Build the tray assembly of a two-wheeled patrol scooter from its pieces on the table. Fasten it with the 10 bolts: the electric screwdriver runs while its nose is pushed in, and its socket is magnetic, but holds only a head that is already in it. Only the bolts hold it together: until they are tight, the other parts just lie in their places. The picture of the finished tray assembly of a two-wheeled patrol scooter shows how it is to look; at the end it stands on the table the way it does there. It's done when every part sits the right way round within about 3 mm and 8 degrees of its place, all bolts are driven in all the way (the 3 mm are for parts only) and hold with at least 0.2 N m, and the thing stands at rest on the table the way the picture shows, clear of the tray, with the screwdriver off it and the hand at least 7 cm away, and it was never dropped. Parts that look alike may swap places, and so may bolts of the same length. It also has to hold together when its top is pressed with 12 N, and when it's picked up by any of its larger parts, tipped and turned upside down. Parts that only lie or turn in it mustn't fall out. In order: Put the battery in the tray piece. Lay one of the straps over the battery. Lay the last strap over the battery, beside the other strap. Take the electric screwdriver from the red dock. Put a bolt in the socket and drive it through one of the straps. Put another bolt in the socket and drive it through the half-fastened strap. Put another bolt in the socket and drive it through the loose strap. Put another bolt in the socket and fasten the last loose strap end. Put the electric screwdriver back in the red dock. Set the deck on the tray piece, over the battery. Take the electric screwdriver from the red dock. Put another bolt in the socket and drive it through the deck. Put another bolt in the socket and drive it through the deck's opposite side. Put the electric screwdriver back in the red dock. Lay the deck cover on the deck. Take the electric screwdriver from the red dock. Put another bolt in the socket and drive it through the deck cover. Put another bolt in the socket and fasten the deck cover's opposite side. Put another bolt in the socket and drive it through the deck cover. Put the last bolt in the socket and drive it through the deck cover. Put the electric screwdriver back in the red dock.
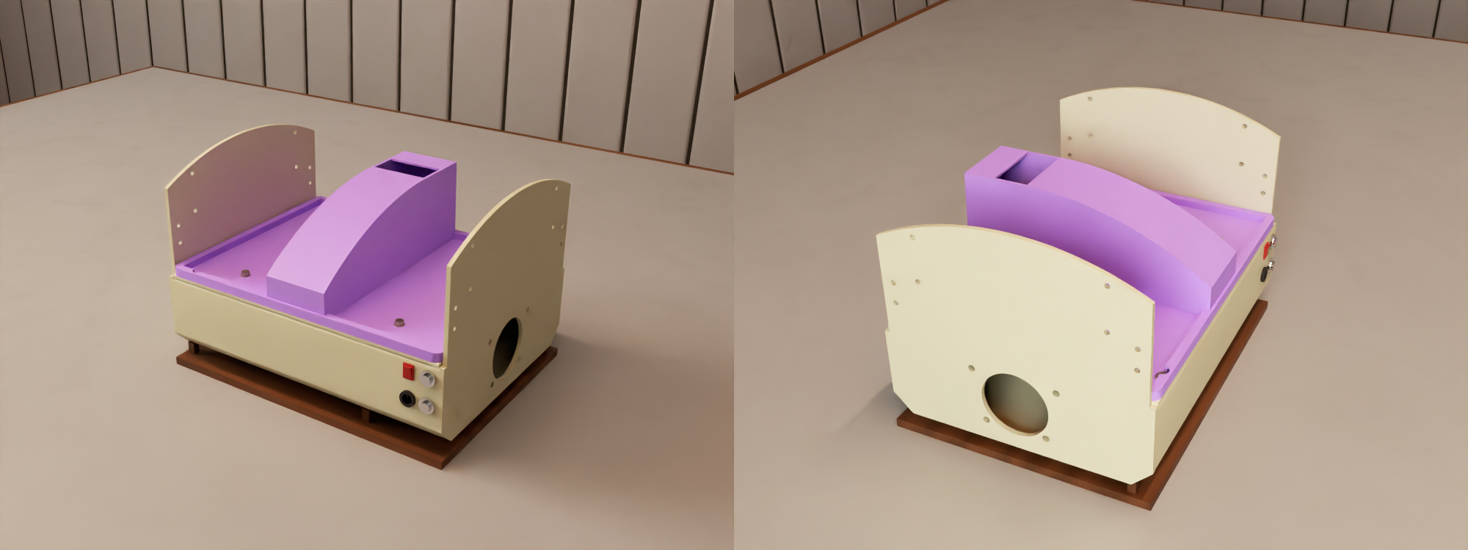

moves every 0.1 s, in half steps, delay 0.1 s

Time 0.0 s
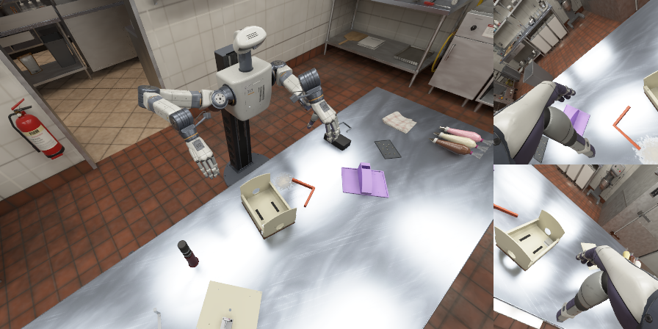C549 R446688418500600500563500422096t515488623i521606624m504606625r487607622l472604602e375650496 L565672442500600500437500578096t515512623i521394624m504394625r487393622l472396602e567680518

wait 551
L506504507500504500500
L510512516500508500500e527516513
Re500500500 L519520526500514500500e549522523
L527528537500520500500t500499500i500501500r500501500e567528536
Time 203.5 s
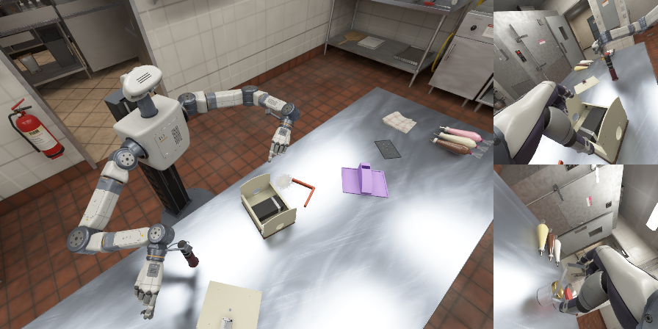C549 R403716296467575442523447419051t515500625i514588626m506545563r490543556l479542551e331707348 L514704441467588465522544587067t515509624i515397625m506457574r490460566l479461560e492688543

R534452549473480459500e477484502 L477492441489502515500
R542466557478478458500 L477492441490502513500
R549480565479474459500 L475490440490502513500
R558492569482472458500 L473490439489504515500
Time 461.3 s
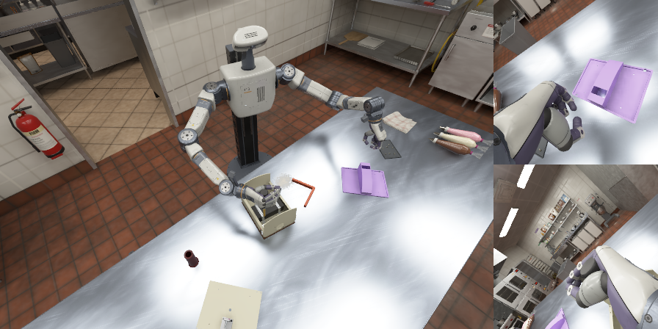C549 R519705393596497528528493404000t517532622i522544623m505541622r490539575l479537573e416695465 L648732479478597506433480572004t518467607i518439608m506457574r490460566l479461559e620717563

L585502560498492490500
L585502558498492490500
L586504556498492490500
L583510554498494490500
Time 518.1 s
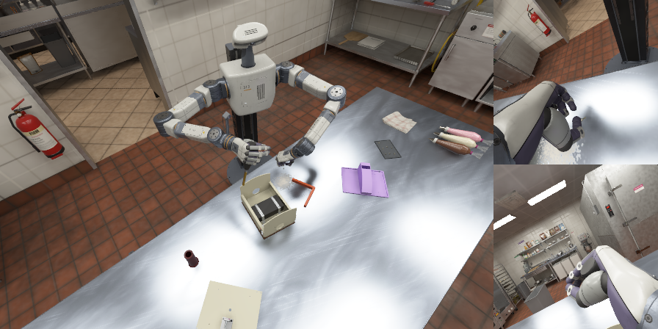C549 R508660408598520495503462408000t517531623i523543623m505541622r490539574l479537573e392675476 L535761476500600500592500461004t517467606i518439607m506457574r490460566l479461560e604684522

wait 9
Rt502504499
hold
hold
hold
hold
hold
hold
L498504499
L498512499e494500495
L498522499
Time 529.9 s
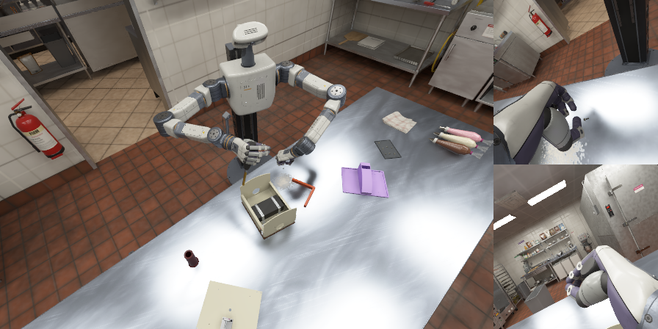C549 R508660408598520495503462408000t518532623i523543623m505541622r490539574l479537573e392675476 L535758475500600501592501461003t517466607i518439608m507457574r490460566l479461559e604682522

L499494502500508500500
L499494502500510500500
L499498502498512499500
L498502504498514499500
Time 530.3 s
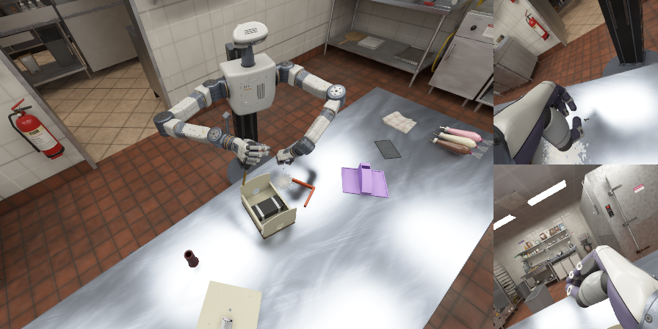C549 R508660408598520495503462408000t518532623i523543623m505541622r490539574l479537573e392675476 L535757476500600501590501457003t517466607i518439608m507457574r490460566l479461559e603682521

L498506504500514500500e487500490
L499512502500510500500
L500516500500506500500
L500516500
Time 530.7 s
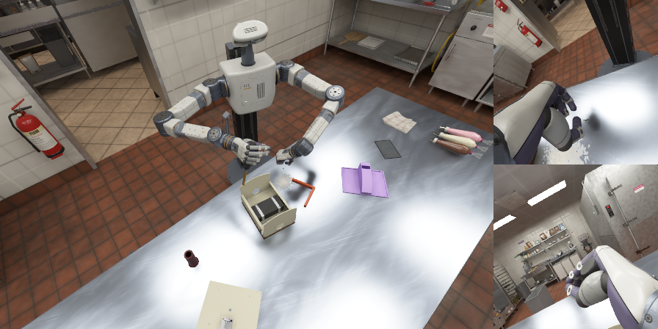C549 R508659408598520495503462408000t518532623i523543623m505541622r490539574l479537573e392675476 L535758476500600500586500448003t517466607i518439608m507457574r490460566l479461559e601683519

L500510500
L500506500
hold
hold
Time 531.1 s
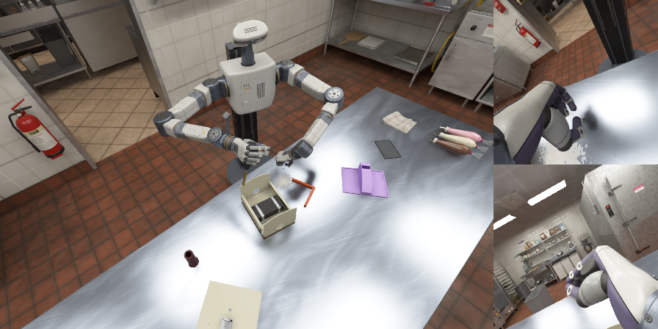C549 R508660408598520495503462408000t518532623i523543623m505541622r490539574l479537573e392675476 L535761476500600500585500447003t517466607i518439608m507457574r490460566l479461559e600685519

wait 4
Ri499497499
hold
hold
Ri497496498
hold
Ri498496498
Ri500498499
hold
Ri499497499
hold
hold
hold
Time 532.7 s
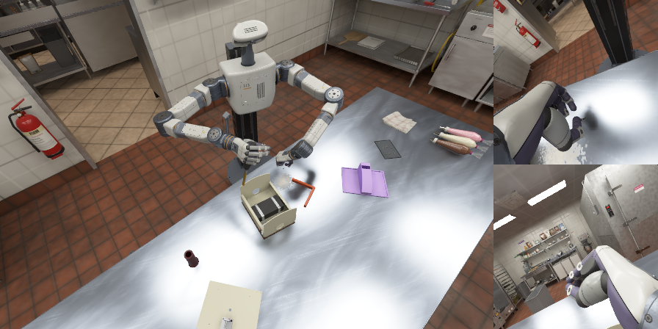C549 R508660408598520495503462408000t518532622i523544623m505541622r490539574l479537573e392675476 L535761476500600500585500447003t517466607i518439608m507457574r490460566l479461559e600684519

hold
hold
hold
hold
hold
hold
hold
hold
hold
hold
hold
hold
hold
hold
hold
hold
hold
hold
Rt500504499
hold
hold
hold
Ri498496498
hold
hold
Ri499497499
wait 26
Ri499496498
hold
hold
hold
hold
hold
hold
hold
hold
hold
hold
hold
hold
hold
hold
hold
hold
hold
hold
hold
hold
hold
L500504500500498500500
L500512500
L500522500500498500500
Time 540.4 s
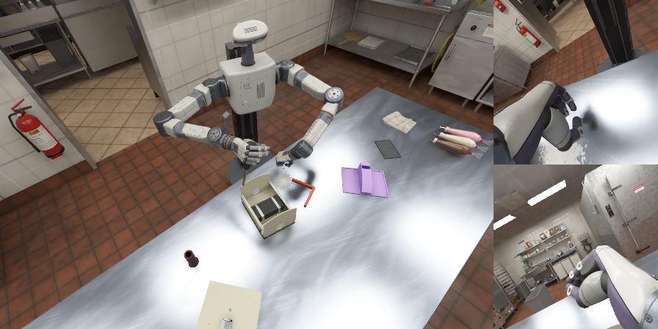C549 R508660408598520495503462408000t517532622i522543623m505541622r490539574l479537573e392675476 L535762476500600500585500448003t517466607i518439608m507457574r490460566l479461559e600685519

L500528500500498500500
L500526500500498500500
L502520501
L502514501
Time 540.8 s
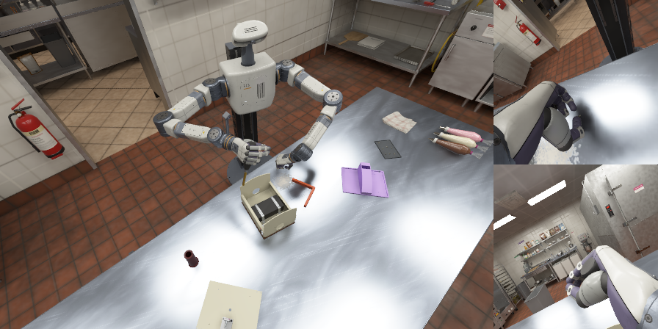C549 R508660408598520495503462408000t517532622i522543623m505541622r490539574l479537573e392675476 L535767476500600501586500449003t517466607i518439608m507457574r490460566l479461559e600688519

L500512500
L500508500
L500504500
hold
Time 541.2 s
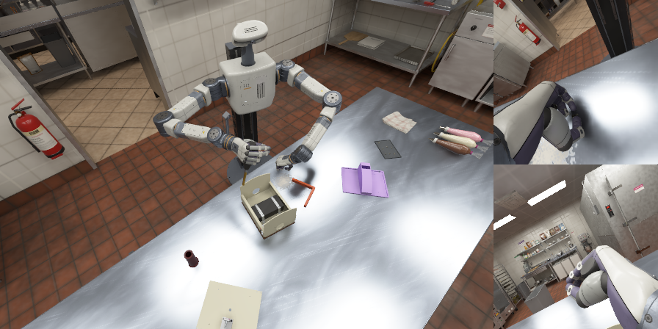C549 R508660408598520495503462408000t517532622i522543623m505541622r490539574l479537573e392675476 L535769476500600500586500449003t517466607i518439608m507457574r490460566l479461559e599690519

Lt501500500
hold
hold
Lt500501500
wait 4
Lt500495500i500504501
hold
Li501505500
L502504501i501505500
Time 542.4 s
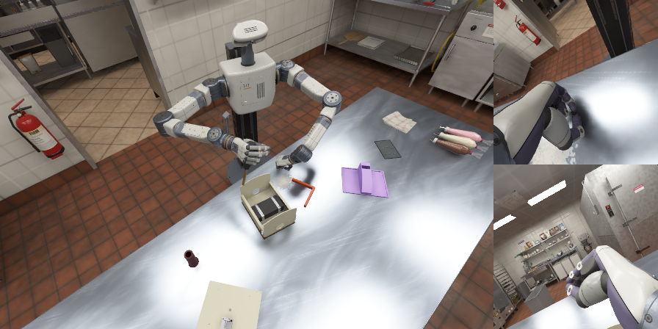C549 R508660408598520495503462408000t517532622i522543623m505541622r490539574l479537573e392675476 L535769476500600501586500449000t518464606i518442608m507457574r490460566l479461559e599690519

Li501505500
Lt500499500i500504500
Lt500497500i500503500
Lt500496500
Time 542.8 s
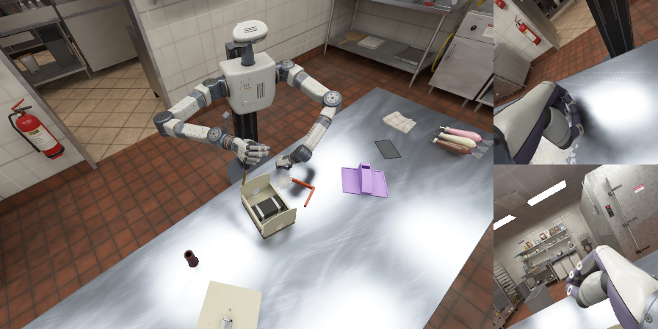C549 R508660408598520495503462408000t517532622i522543623m505541622r490539574l479537573e392675476 L535769476500600500586500449000t518462606i519447607m507457574r490460566l479461559e599690519

Lt500500499i500501500
Lm500499498r500500498l500500499
Ll500500498
Lt500499500m500500497r500500497
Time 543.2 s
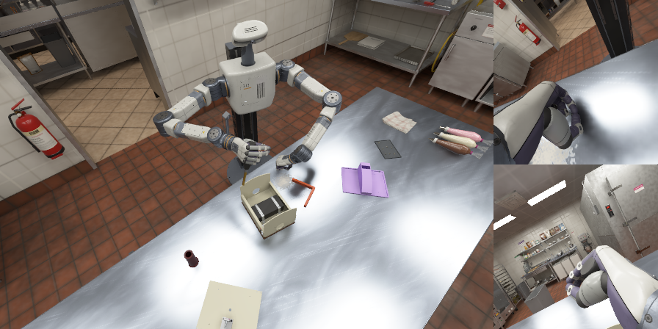C549 R508660408598520495503462408000t517532622i522543623m505541622r490539574l479537573e392675476 L535769476500600501586500449000t518461606i519448607m507457574r490460566l479461559e599690519

Ll500500498
hold
hold
hold
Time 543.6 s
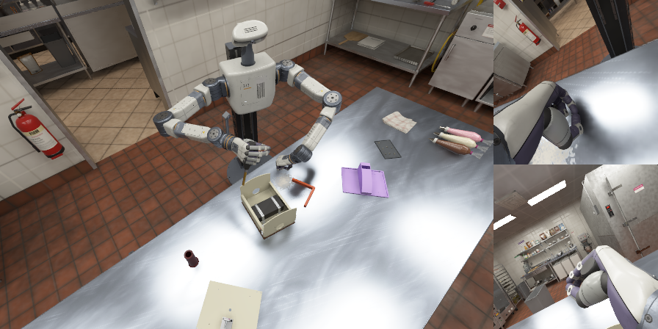C549 R508660408598520495503462408000t517532622i522543623m505541622r490539574l479537573e392675476 L535769476500600500586500449000t518461606i519448607m507457571r491460563l479461557e599690519

hold
hold
Lr499499499
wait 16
Lt500499499
hold
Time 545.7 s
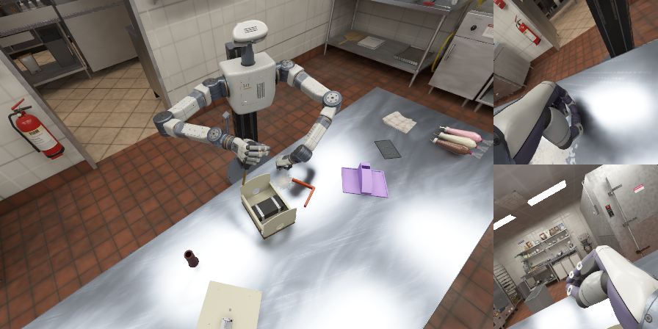C549 R508660408598520495503462408000t517532622i522543623m505541622r490539574l479537573e392675476 L535769476500600500586500449000t518461606i519448607m507457571r490459562l478461557e599690519

hold
hold
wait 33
R501502503
R504508506503498504500 L500500500
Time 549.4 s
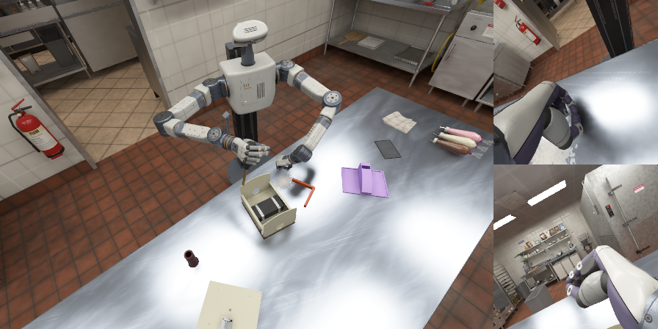C549 R508660408598520495503462408000t517532622i522543623m505541622r490539574l479537573e392675476 L535769476500600500586500449000t518461606i519448607m507457571r490459562l478461557e599690519

R507518508506496505500 L500498500
R513528510508494506500 L500494500
R520542514510492507500 L500486500
R525556518512490508500 L500478500497498501500e506482501
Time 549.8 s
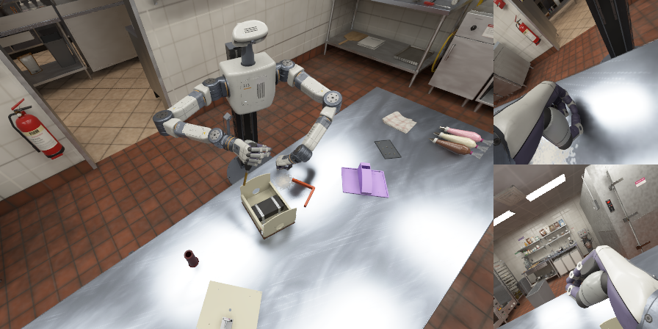C549 R510665410597523499507466406000t517532622i522543623m505541622r490539574l479537573e392673475 L535768476500600500586500449000t518461606i519448608m507457571r490459562l478461557e600689519

R528566520515488511500 L501474494495496502500
R526568519515486511500 L501470487489494506500
R524564516515488511500 L501466478480492510500
R523568517516488512500 L501466470470490512500t500499500
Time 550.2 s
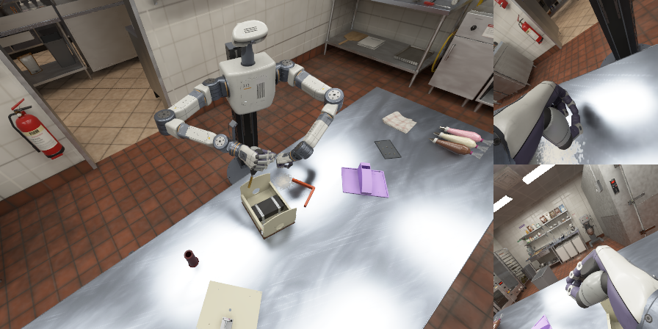C549 R515677414596527509516476404000t517532622i522543623m505541622r490539574l479537573e394671474 L535763474498600496587500451000t518461606i519448608m507457571r490459562l478461557e602686520

R528570520516486512500 L499466460461486517500
R529574523515488511500 L496466452453484520500e537500539
R529576523516488512500 L496468447449482520500
R527574522516486512500 L497472445448480522500
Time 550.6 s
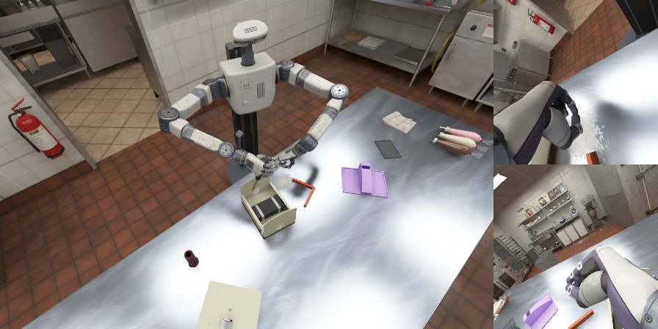C549 R521693418592532522527489404000t517532622i522543623m505541622r490539574l479537573e400667471 L534756464488594468592498461000t518461606i519448608m507457571r490459562l478461557e609685528

R526568521515486511500 L499474446447480524500
R527564524515488511500 L501472450448482522500
R525558523513490510500e538500485 L500474453453484520500e512538530
R520550518511492510500 L499480460461486517500
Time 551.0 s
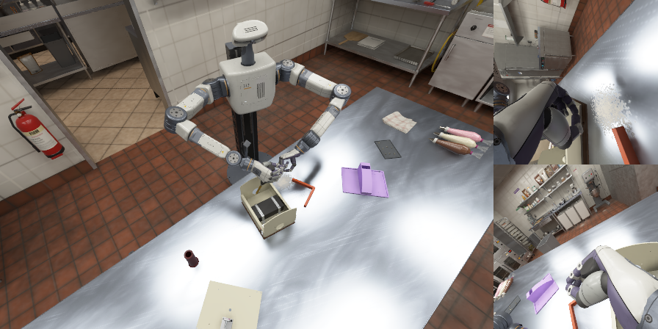C549 R526709424587535535536503407000t517532622i522543623m505541622r490539574l479537573e409664467 L534748451482572433597501475000t517461606i519448608m507457571r490459562l478461557e615692536

R516538514509492509500 L497486470470488512500
R512524508 L497490479479492508500i500502499
R508512506503498504500 L499494488487496505500
hold
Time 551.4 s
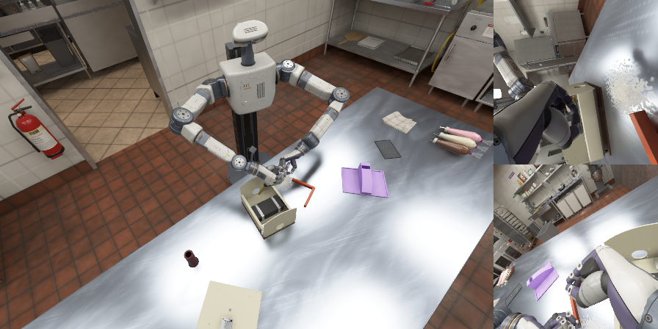C549 R530717427583536542541511409000t517532622i522543623m505541622r490539574l479537573e414665465 L533744443483553417598505483000t518461606i519448608m507457571r490459562l478461557e615699539

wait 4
R500498500
hold
hold
hold
